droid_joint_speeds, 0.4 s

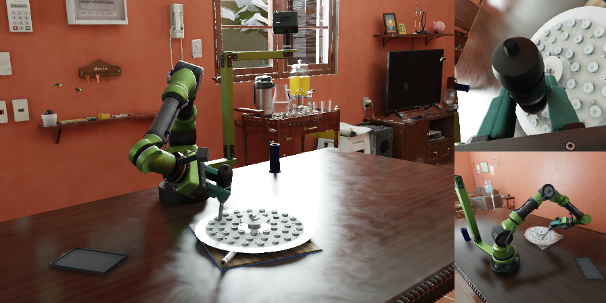R joints 24 48 -27 81 5 139 25, 396 -141 910, 6 88 -48, 67 -39 -63, 36. Camera 1256 -786 1228, -77 60 -21, 62 79 -3

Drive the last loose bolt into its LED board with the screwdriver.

[0.00, 0.00, 0.00, 0.02, 0.01, -0.02, -0.01, 0.72]
